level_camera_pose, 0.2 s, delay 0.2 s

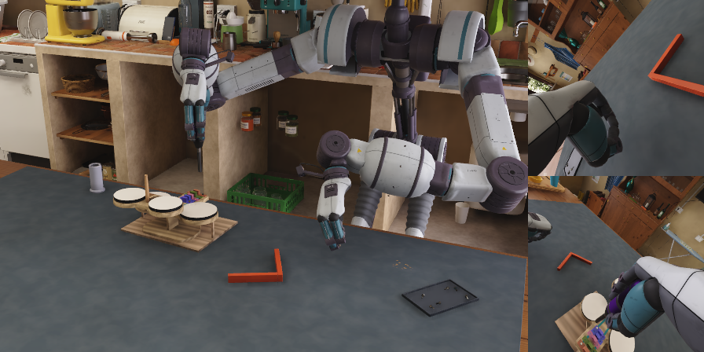R -177 508 1618, 2 100 2, -10 2 -99, 25, tips 23 35 153, 33 80 155, 9 81 154. L 189 728 1365, 25 96 -15, 24 9 97, 0, tips 24 -50 133, 28 -66 135, 9 -55 84. Base. Camera 1547, 0 37 93, 100 0 0
R456627655502600502490502401025t500500500i500500500m500500500 L547682591525596485524509597000t500500500i500500500m500500500 B500500500

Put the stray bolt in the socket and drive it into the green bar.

R456627655502600502490502401010t501523493i498489497m499487494 L543676591535589470548511587000t500499500i500500499m500500501
